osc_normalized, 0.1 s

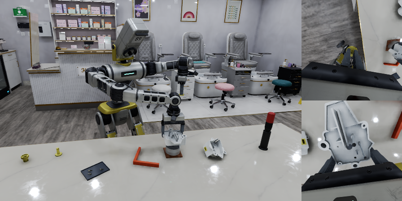R 527 21 102, 0 0 -100, -51 -86 0, 94. L 345 265 253, 0 0 -100, 62 -79 0, 10. Base. Camera 1209 -653 645, -75 57 -34, 60 80 1

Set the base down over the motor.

[-0.001, -0.001, -0.071, 0.000, 0.000, 0.000, -0.52, 0.000, 0.000, 0.000, 0.000, 0.000, 0.000, 0.91, 0.000, 0.000, 0.000]
